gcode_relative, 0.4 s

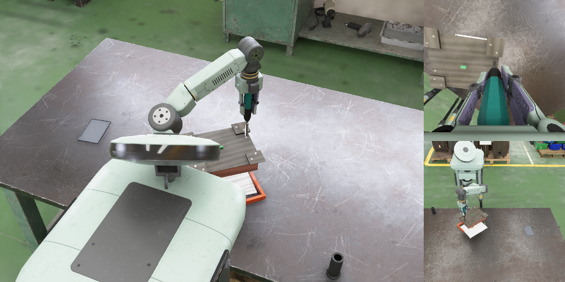R 762 6 325, -1 0 -100, 72 -70 -1, 27. Base. Camera -529 -409 1448, 67 29 -69, 39 -92 -1

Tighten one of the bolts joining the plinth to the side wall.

G91 G1 X0.0 Y0.4 Z-4.6 A0.0 B0.0 C0.0 S0.1
